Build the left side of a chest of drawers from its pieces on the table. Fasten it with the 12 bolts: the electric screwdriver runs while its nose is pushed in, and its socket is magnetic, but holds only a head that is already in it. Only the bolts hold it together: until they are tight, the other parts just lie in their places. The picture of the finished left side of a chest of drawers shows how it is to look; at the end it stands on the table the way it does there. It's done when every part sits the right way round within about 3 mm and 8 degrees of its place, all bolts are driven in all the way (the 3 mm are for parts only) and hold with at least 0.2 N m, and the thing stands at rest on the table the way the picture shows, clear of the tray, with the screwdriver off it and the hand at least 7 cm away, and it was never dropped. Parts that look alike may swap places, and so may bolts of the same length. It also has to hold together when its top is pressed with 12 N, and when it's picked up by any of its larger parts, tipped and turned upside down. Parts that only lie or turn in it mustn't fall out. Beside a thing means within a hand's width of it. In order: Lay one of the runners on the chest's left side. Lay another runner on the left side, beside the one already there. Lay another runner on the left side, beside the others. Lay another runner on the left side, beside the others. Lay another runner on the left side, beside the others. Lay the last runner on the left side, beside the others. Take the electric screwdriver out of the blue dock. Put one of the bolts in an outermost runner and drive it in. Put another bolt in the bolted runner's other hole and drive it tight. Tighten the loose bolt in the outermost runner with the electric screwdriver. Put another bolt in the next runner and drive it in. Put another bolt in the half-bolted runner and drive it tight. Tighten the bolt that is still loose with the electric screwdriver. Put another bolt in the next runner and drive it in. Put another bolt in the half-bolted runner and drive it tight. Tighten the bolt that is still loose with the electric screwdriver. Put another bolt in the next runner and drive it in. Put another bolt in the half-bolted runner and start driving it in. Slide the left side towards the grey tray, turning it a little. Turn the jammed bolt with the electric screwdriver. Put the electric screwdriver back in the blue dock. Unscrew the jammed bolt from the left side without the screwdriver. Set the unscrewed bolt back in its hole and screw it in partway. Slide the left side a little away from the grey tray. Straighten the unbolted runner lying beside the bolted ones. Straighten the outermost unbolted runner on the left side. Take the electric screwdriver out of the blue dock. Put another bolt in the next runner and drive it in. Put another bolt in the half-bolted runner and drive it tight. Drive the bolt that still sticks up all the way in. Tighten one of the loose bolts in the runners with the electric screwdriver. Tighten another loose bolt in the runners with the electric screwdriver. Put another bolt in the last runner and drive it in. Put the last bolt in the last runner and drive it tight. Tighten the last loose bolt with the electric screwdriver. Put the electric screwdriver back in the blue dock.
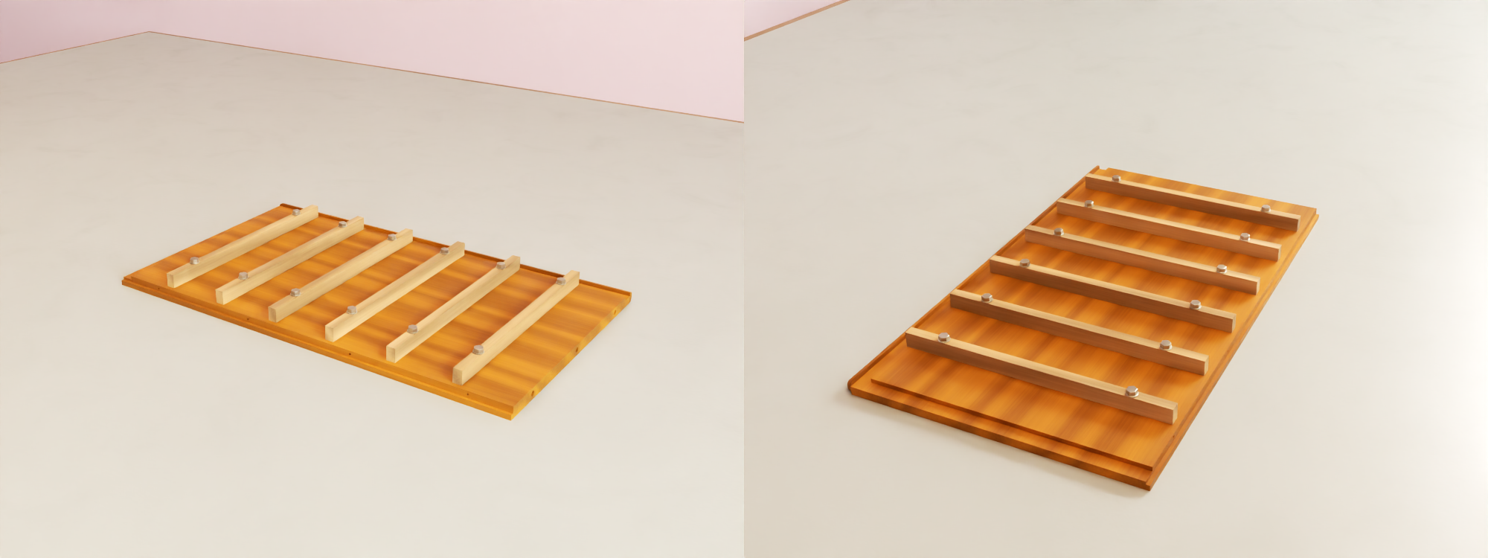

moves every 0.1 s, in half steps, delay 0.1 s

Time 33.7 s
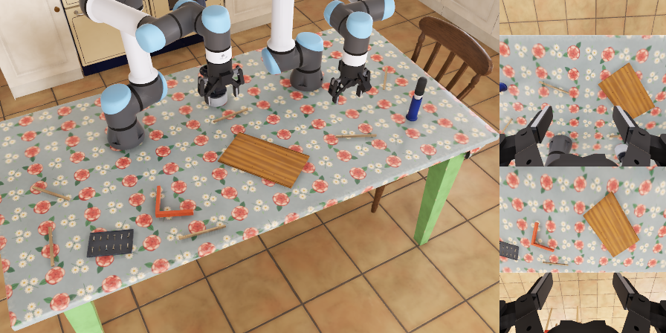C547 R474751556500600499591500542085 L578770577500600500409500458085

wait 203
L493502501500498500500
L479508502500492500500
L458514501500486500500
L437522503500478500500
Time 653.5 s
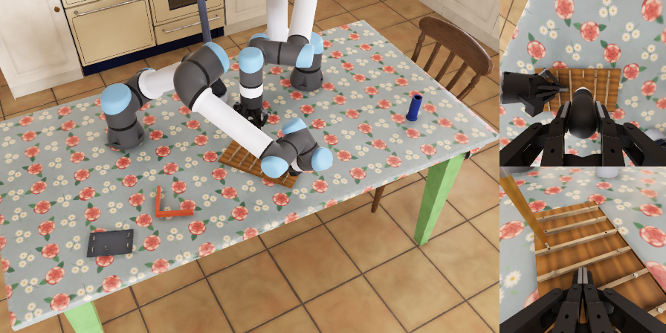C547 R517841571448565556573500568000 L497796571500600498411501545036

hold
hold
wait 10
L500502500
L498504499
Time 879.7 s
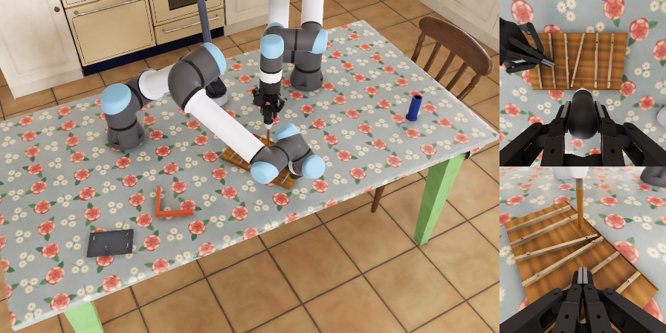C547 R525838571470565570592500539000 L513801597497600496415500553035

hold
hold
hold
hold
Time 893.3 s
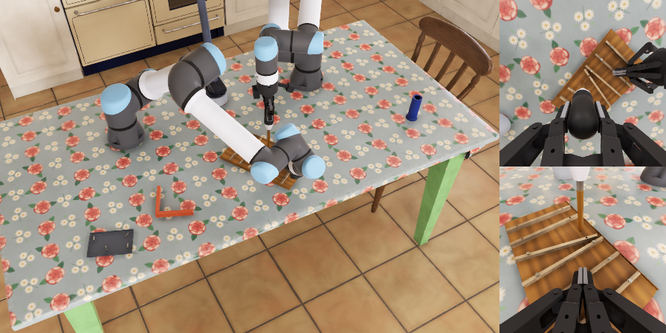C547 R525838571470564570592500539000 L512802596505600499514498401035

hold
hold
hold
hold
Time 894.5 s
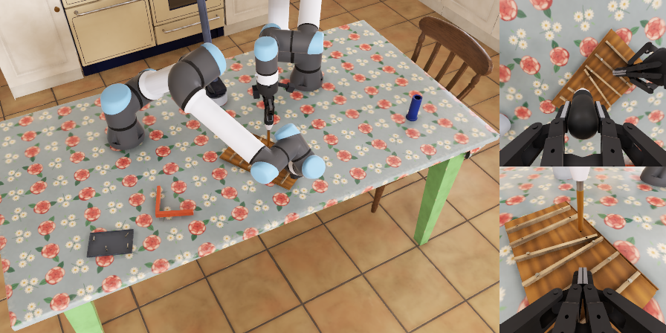C547 R525838571470564570592500539000 L512802596505600499514498401035

hold
hold
hold
hold
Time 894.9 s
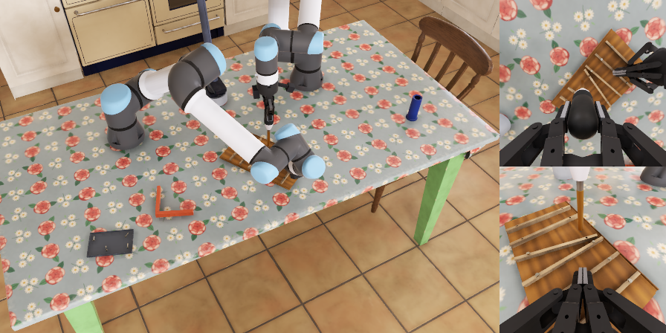C547 R525838571470564570592500539000 L512802596505600499514498401035

hold
hold
hold
hold
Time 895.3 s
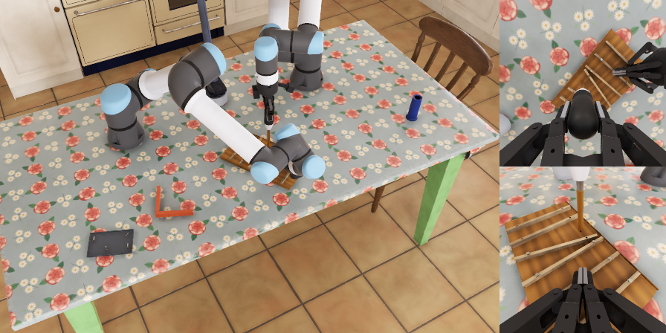C547 R525838571470564570592500539000 L512802596505600499514498401035

hold
hold
hold
hold
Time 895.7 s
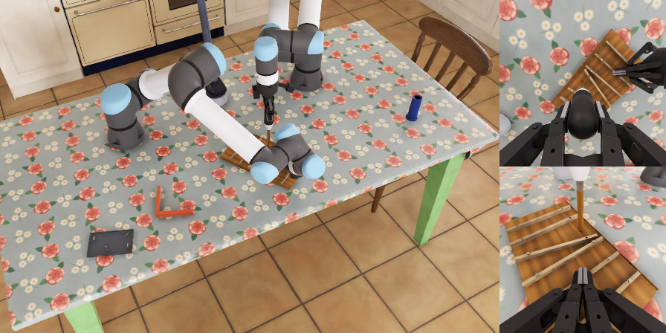C547 R525838571470564570592500539000 L512802596505600499514498401035

hold
hold
hold
hold
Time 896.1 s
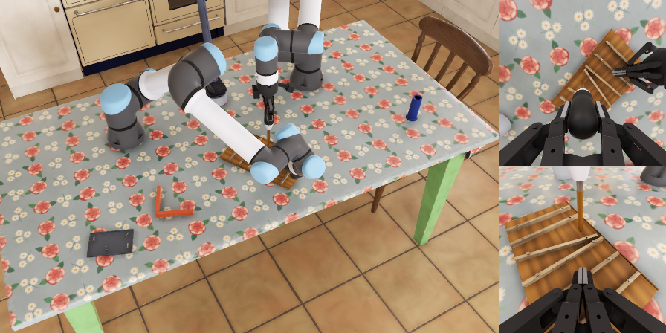C547 R525838571470564570592500539000 L512802596505600499514498401035

hold
hold
hold
hold
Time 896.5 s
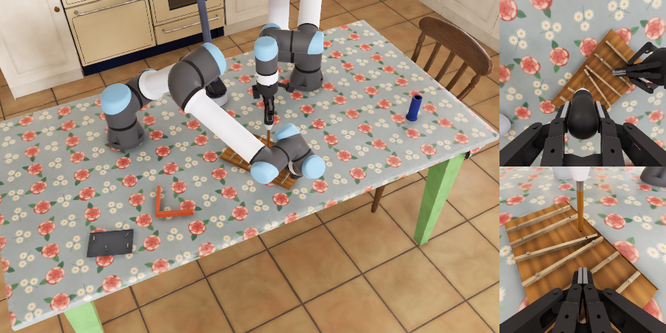C547 R525838571470564570592500539000 L512802596505600499514498401035

hold
hold
hold
hold
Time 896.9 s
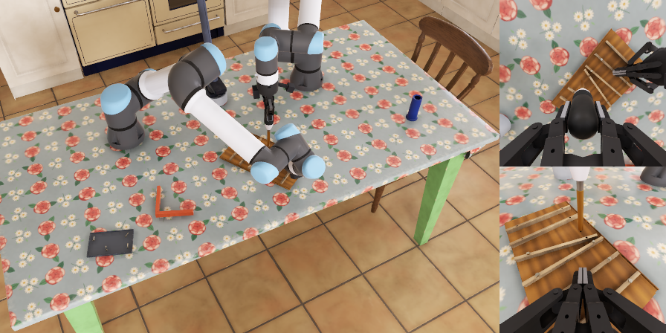C547 R525838571470564570592500539000 L512802596505600499513498401035

hold
hold
hold
hold
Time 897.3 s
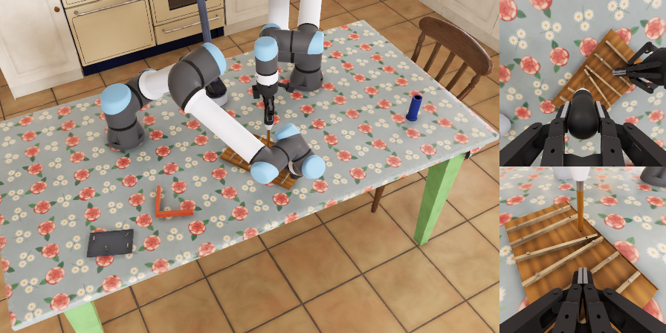C547 R525838571470564570592500539000 L512802596505600499513498401035

hold
hold
hold
hold
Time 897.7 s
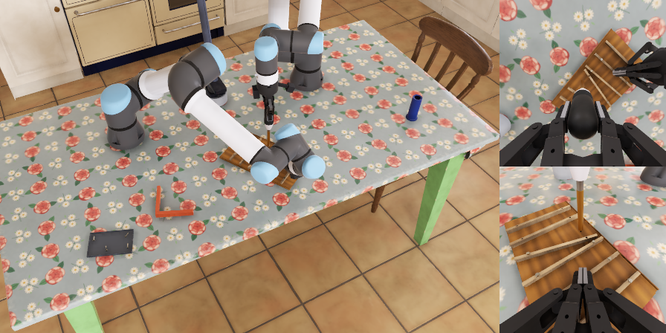C547 R525838571470564570592500539000 L512802596505600499513498401035

hold
hold
L499498502
L502494501
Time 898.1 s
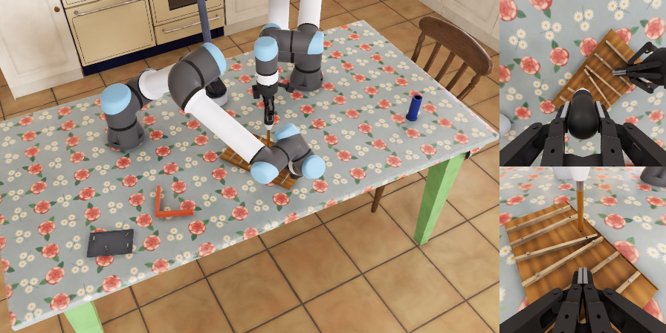C547 R525838571470564570592500539000 L512802596505600499513498401035

L500490500
L500488500503504499500
L500492500503542499500
L501496498500584500500
